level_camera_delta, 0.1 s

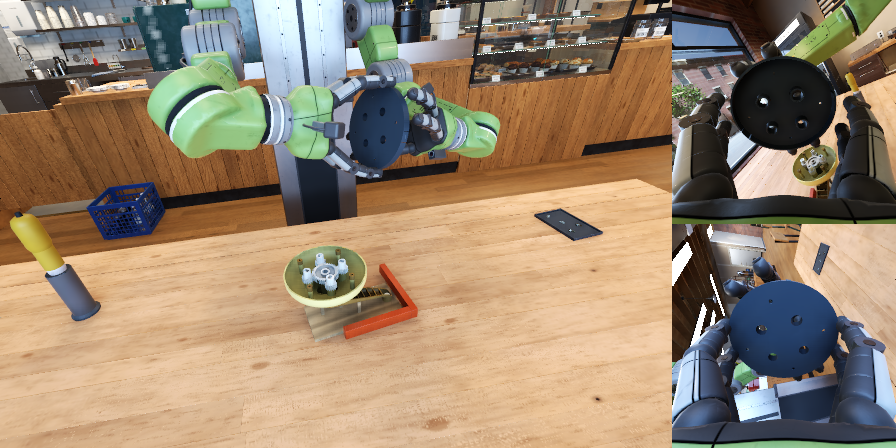R 46 138 489, 81 26 53, -17 96 -22, 114, tips 18 -66 149, 18 65 149, -18 65 149, -18 -65 149. L 64 143 502, -81 -26 -53, -57 54 62, 126, tips 18 74 147, 18 -74 147, -18 -74 147, -18 74 147. Base. Camera 437, -4 53 85, 100 7 0

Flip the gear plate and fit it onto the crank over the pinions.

R496499497500500500485t498523503i502461502m502459502r502541502 L520505508502499497500t500500500i500501500m500501500r500499500 B500500500
